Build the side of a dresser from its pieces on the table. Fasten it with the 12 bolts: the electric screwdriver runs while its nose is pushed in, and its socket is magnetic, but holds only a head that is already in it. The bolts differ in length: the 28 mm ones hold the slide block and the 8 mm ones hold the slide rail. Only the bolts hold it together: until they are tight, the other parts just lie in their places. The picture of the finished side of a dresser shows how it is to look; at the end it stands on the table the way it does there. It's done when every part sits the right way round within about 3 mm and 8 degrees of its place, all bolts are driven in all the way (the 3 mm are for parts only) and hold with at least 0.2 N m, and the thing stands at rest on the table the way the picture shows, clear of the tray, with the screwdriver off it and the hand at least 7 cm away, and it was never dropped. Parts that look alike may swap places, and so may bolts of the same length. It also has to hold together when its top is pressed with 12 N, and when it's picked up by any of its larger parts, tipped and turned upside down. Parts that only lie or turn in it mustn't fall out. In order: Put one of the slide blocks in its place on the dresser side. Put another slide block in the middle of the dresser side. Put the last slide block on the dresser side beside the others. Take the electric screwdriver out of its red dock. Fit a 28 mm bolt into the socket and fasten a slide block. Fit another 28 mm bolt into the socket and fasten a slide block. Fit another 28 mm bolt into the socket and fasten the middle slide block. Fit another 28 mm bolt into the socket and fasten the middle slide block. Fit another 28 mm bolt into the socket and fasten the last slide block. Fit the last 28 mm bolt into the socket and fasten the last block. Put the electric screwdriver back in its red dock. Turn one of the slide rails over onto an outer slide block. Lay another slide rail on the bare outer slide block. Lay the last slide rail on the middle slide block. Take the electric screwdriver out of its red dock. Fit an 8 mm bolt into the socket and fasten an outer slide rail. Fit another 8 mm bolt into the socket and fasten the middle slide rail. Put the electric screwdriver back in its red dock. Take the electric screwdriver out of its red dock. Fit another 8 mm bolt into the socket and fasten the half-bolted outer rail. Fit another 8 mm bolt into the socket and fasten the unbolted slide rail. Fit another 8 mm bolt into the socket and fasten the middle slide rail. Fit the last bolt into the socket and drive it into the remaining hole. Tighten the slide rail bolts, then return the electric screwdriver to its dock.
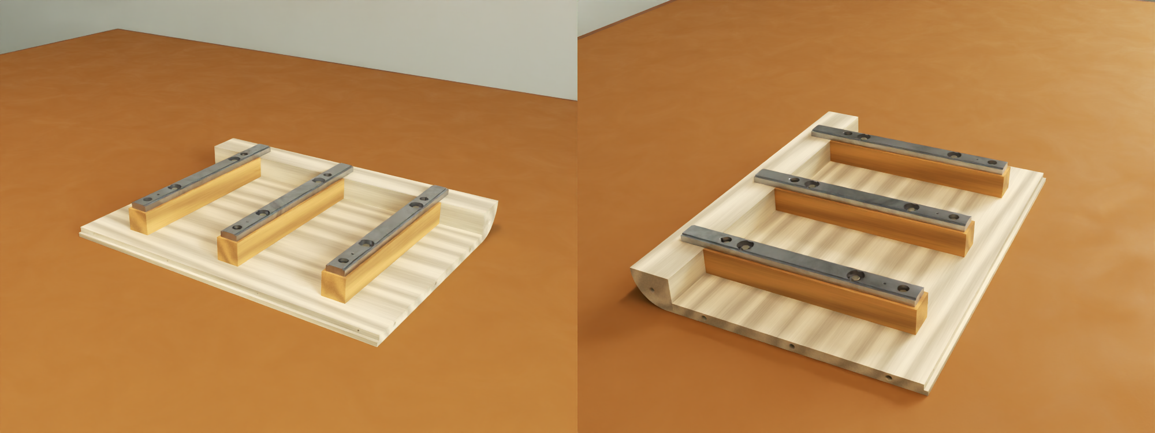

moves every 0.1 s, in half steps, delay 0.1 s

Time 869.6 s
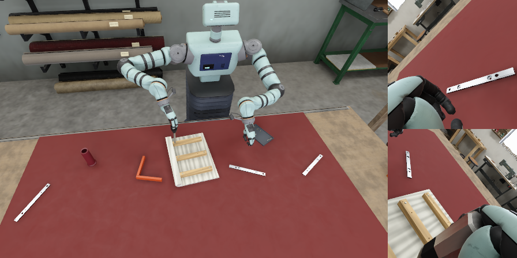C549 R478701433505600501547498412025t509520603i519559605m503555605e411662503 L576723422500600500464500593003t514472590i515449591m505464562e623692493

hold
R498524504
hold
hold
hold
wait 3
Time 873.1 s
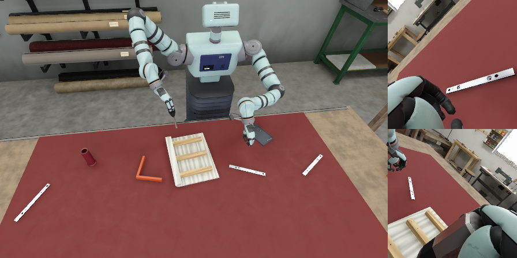C549 R475683445520598505549494413024t509519604i519558606m504554605e432606525 L575724422500600500464500593003t514472590i515449591m505464562e624692493

R506484496510500507500
Re502504490
hold
hold
R501494503
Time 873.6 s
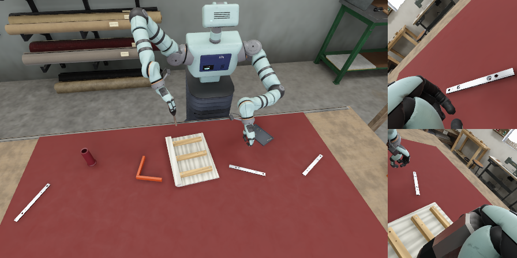C549 R476681444516598511549502413024t509519604i519558606m504554605e436604522 L575724422500600500464500593003t514472590i515449591m505464562e624692493

hold
hold
Rm500494497
hold
hold
Rm501494498
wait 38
Rt503522493
hold
hold
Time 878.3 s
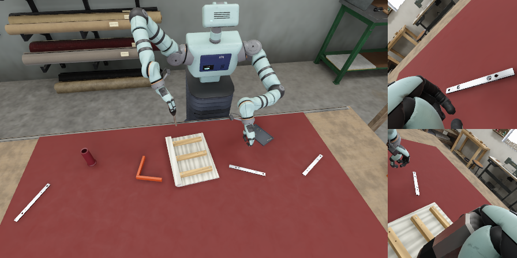C549 R476681444516598511549502413024t509519604i519558606m504554605e436605522 L575724422500600500464500593003t514472590i515449591m505464562e624692493

Rt504522493
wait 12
Rt505522493
hold
Ri498483494
Rm500494498
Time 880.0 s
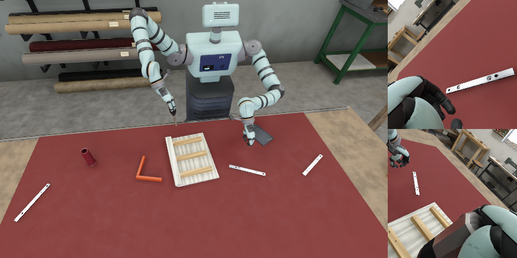C549 R476681444516598511549502413024t510519604i519558606m504554605e436605522 L575724422500600500464500593003t514472590i515449591m505464562e624692493

hold
hold
Rt503522493
hold
hold
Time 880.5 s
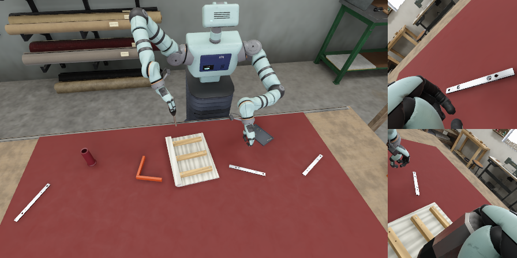C549 R476681444516598511549502413024t510519604i518558606m503554605e436605522 L575724422500600500464500593003t514472590i515449591m505464562e624692493

hold
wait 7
Rt503522493
hold
hold
hold
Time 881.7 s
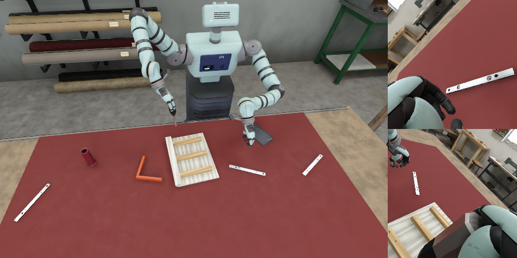C549 R476681444516598511549502413024t509519604i518558606m503554605e436605522 L575724422500600500464500593003t514472590i515449591m505464562e624692493

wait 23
Rt502522494
hold
hold
Rt504522493
Ri499484495
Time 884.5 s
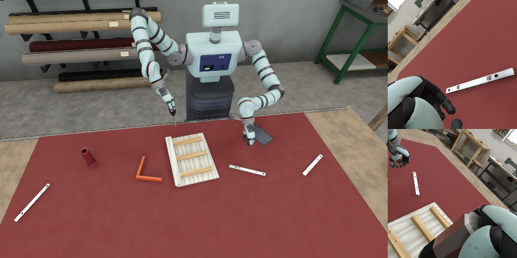C549 R476681444516598511549502413024t508519604i518558605m503554605e436605522 L575724422500600500464500593003t514472590i515449591m505464562e624692493

hold
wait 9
Rt505522494
hold
hold
Rt505522493
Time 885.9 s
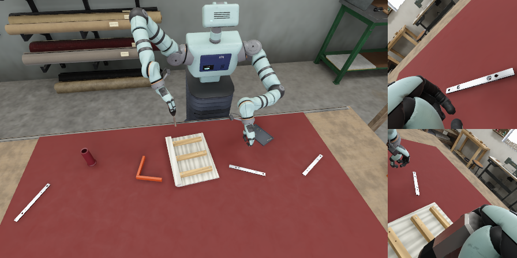C549 R476681444516598511549502413024t508519604i518558606m503554605e436605522 L575724422500600500464500593003t514472590i515449591m505464562e624692493

hold
hold
hold
hold
hold
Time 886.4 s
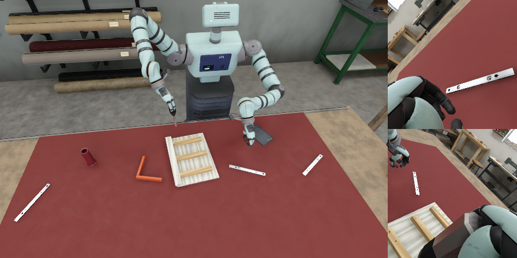C549 R476681444516598511549502413024t509520604i518558606m503554605e436605522 L575724422500600500464500593003t514472590i515449591m505464562e624692493

hold
hold
hold
hold
hold
hold
hold
hold
hold
hold
Rt503522493
hold
hold
Rt504522493
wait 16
Rt505522493
hold
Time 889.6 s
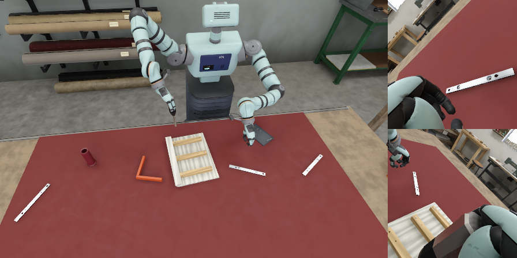C549 R476681444516598511549502413024t509520604i518558606m503554605e436605522 L575724422500600500464500593003t514472590i515449591m505464562e624692493

hold
hold
Rt504522493
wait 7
Rt503522493
hold
hold
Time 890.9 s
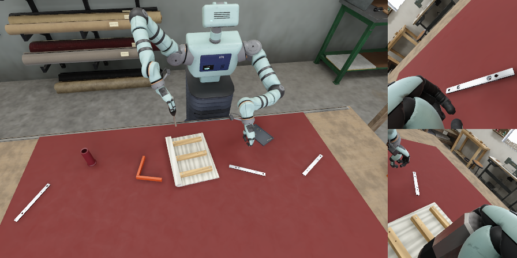C549 R476681444516598511549502413024t509520604i518558606m503554605e436605522 L575724422500600500464500593003t514472590i515449591m505464562e624692493

hold
Rt504522493
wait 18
R496496505498498499500
R486498502497494501500
R472498503496486500500e460530497
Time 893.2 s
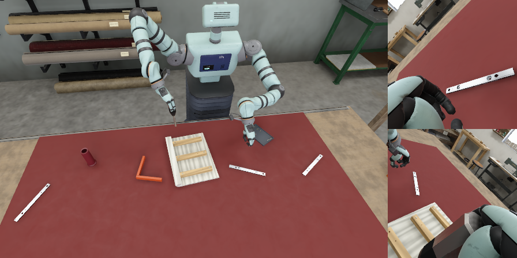C549 R476681444516598511549502413024t509520604i518558606m503554605e435605522 L575724422500600500464500593003t514472590i515449591m505464562e624692493

R462500502493480501500
R453502503490476502500
R448502503490472502500
R446502502489472500500
R445502501489472500500
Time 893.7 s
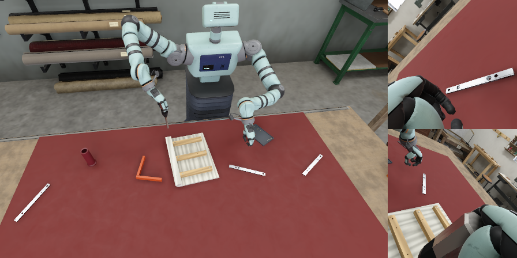C549 R465683444513599507565497424024t509520604i518558606m503554605e422615523 L575724422500600500464500593003t514472590i515449591m505464562e624692493

R445500501491472500500
R444500503491472500500
R446502502490472498500t505522493
R451502502490474498500
R462500502494480499500
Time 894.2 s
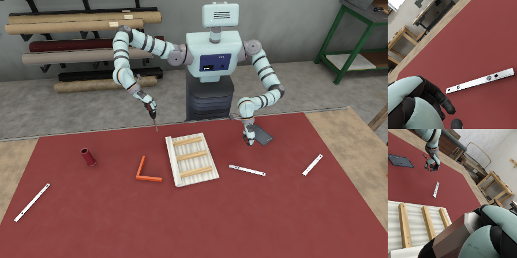C549 R449685443514599501583489445024t509520604i518558606m503554605e413627524 L575724422500600500464500593003t514472590i515449591m505464562e624692493

R474498504496486500500t504522493
R486496507
hold
hold
hold
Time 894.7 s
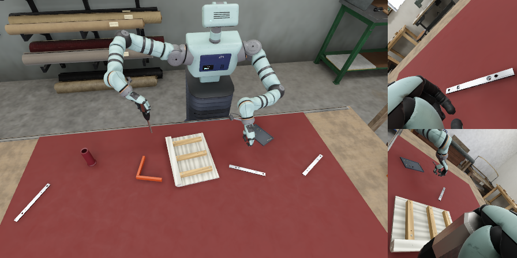C549 R443686442514599498588486455024t509519604i518558606m503554605e410632523 L575724422500600500464500593003t514472590i515449591m505464562e624692493

hold
hold
Rt503522493
hold
hold
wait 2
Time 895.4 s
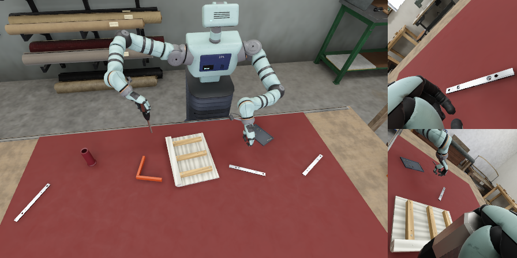C549 R443686442514599498588487455024t509520604i518558606m503554605e410632523 L575724422500600500464500593003t514472590i515449591m505464562e624692493

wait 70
Li500500501
Lt500503504i499495506m500500505
Lt500512511i497483513m500497519
Lt501526514i499471513m499478537
Lt500533509i501470506m497451537
Lt499525503i504482500m499450523
Lt498514499i505491498
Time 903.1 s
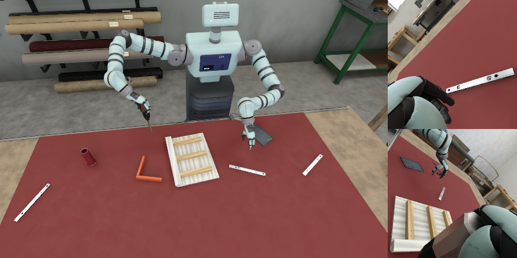C549 R443686442514599498588487455024t509520604i518558606m503554605e410632523 L575724422500600500464500593051t515495605i513420606m503444599e624692493

Lt498506498
Lt499503499
hold
hold
hold
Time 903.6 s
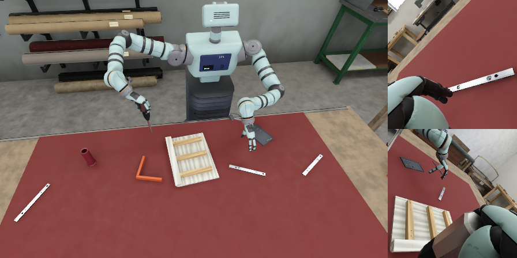C549 R443686442514599498588487455024t509520604i518558606m503554605e410632523 L575724422500600500464500593081t513510603i518411604m503411606e624692493

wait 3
L505496504
L513496510500496500500
L524496520504490500500
L542496534508482501500
L556498547510476502500e536496518
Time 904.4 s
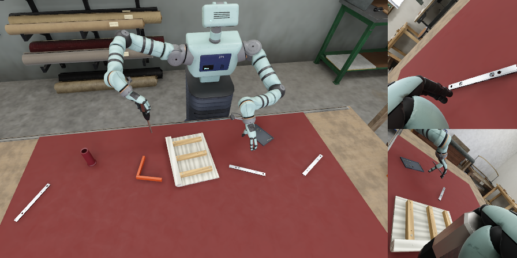C549 R443686442514599498588487455024t509520604i518558606m503554605e410632523 L579723425500600503459498591081t513510603i518411604m503411606e627693495

L565498556514472504500
L570496560515468505500
L575498562515468505500
L578500561515468505500
L575500558515470505500
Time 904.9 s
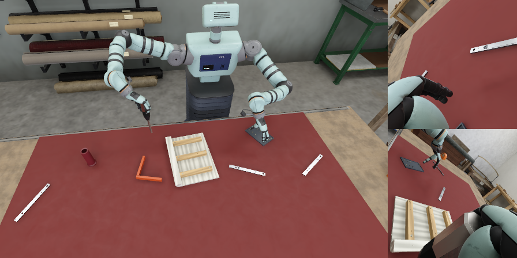C549 R443686443514599498588486455024t509520604i518558606m503554605e410632523 L595724438494599512438487577081t513510603i518411604m503411606e639691502

L565502551513472506500
L551510543509478504500
L534516531507484503500
L519516517
L508512506502496501500
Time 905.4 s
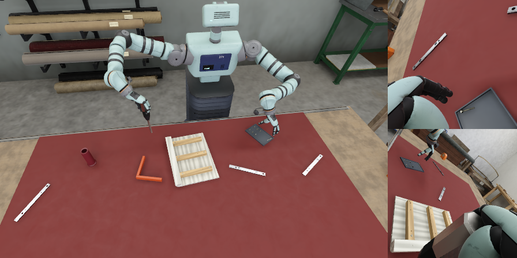C549 R443686443514599498588487455024t509520604i518558606m503554605e410632523 L610726450486597519423477560081t513510603i518411604m503411606e650686511

hold
Rm500495498 L501500503
hold
hold
hold
L501500503
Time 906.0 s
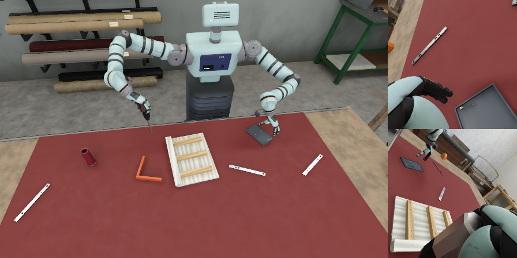C549 R443686443514599498588487455024t509520604i518558606m503554605e410632523 L611728451486597520422477558081t513510603i518411604m503411606e650687512

L503506503
L503516503
L504528502e490530507
L504536502
L503536503
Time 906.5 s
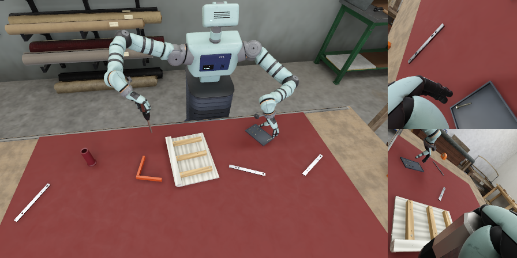C549 R443686443514599498588487455024t509520604i518558606m503554605e410632523 L612734451486597520422476558081t513510603i518411604m503411606e650690513

L500530504
L500520504
L498510504
L498504505499500502500
L495504506
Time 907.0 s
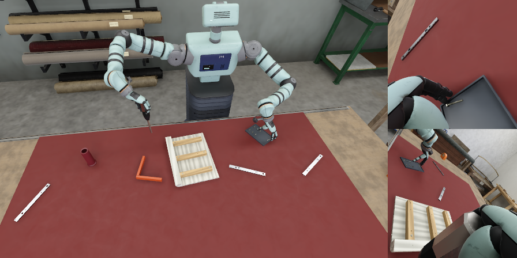C549 R443686443514599498588487455024t509520604i518558606m503554605e410632523 L611740451486597520422477558081t513510603i518411604m503410605e648695514

L492506507
L490508508
L489506510m501504501
L488506512m502506502
L487506514m502509503
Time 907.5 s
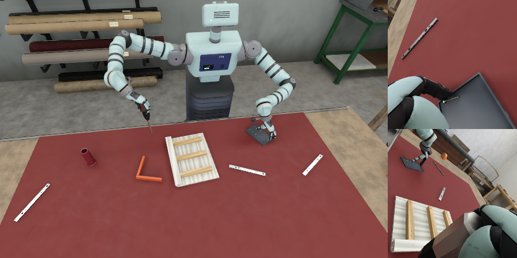C549 R443686443514599498588487455024t509520604i518558606m503554605e410632523 L609740452487597519422478558081t513510603i518411604m502403603e648695514

L486506516m502513503
L484506515m502515504
L486502511m501511502
L489496510m500505501
L491490511m500502501
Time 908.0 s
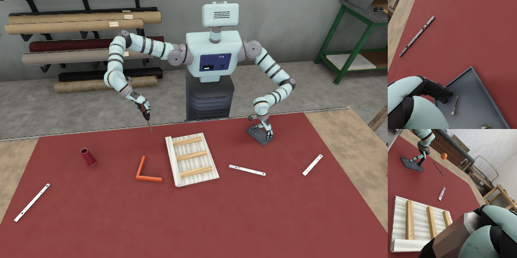C549 R443686443514599498588487455024t509520604i518558606m503554605e410632523 L606741455486597519422477558081t513510603i518411604m504413605e648696514

L494478508
L498462505m500497500
L500444504m499497499
L502438505m499497499e508462486
L500446504
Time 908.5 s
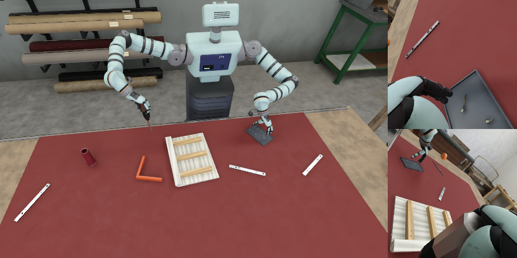C549 R443686443514599498588487455024t509520604i518558606m503554605e410632523 L604732456485597520422476558081t513510603i518411604m504412606e649690512

L498462504m500499500
L499480502e501478492
hold
hold
hold
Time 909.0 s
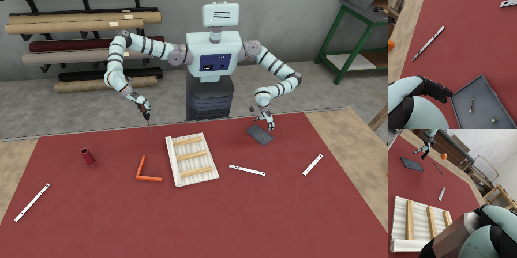C549 R443686443514599498588487455024t509520604i518558606m503554605e410632523 L604726456485597520422476558081t513511603i518411604m503410605e651683510

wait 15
Rt505522493
hold
hold
hold
Rt504522493
hold
hold
hold
hold
hold
hold
hold
hold
hold
Rt503522493
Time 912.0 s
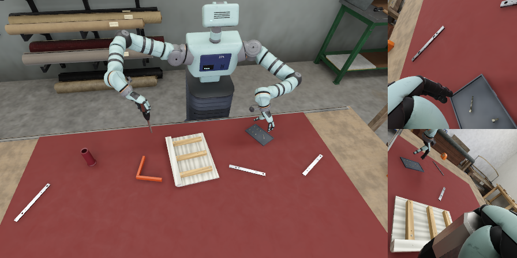C549 R443686443514599498588487455024t509520604i518558606m503554605e410632523 L604726456485597520422476558081t513511603i518411604m503410605e650683510

hold
hold
Rt504522493
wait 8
Rt505522493
hold
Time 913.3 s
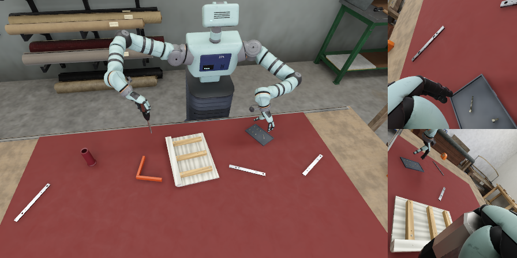C549 R443686443514599498588487455024t508520604i518558606m503554605e410632523 L604726456485597520422476558081t513511603i518411604m503410605e650683510

hold
hold
hold
hold
hold
hold
hold
hold
hold
hold
hold
hold
hold
hold
hold
hold
hold
hold
hold
hold
Rt504522493
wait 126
Li499500500m500504500
Li497500500m500525497
Li496500500m501545480
Li496500500m502545466
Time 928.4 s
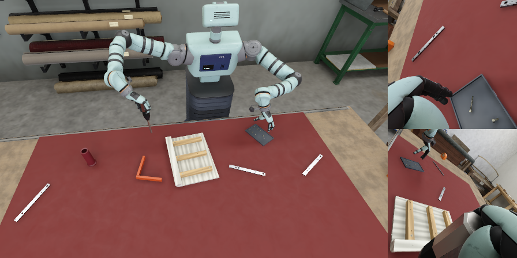C549 R443686443514599498588487455024t509520604i518558606m503554605e410632523 L604726456485597520422476558081t513511603i517411604m503418605e650683510

Lm501527462
hold
Lm500501490
Lm500500497
hold
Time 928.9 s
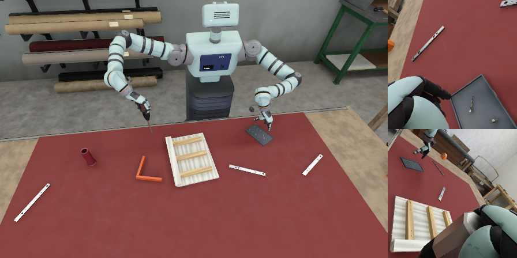C549 R443686443514599498588487455024t509520604i518558606m503554605e410632523 L604726456485597520422476558060t513510603i513412604m505463564e650683510

hold
Re489524500
hold
Re490522498
hold
R502494505500498500500
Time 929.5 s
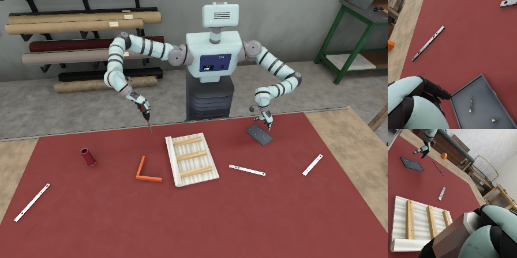C549 R443686443514599498588487455024t509520604i518558606m503554605e409635524 L604726456485597520422476558060t513510603i513412604m505463563e651683510

hold
Re493514497
R502494501498502499500 L501498503500502500500t500497501i500504501
R504490495497504497500 L501498503500506500500t500492501i499509498
R501490492497506492500 L504500502498512499500t500489497i499512492
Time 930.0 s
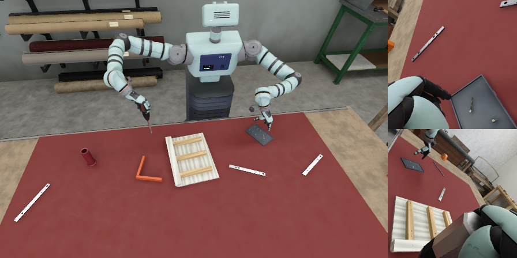C549 R443686443515599498588486455024t509520604i518558606m503554605e408637524 L604726456485597520423476559059t513510603i513414605m505463563e650683510

R503484484492508488500 L505498498496520500500t500488492i500510489
R504484477489512486500 L506498496496528500500t500489487i501509488
R504482476488514483500 L506500496494534499500t500490489i501510493
R502480472489516482500 L504500495493536501500t501489493i501510496e501538522
R501480470489518480500 L504500495493536501500t501490497i501509499
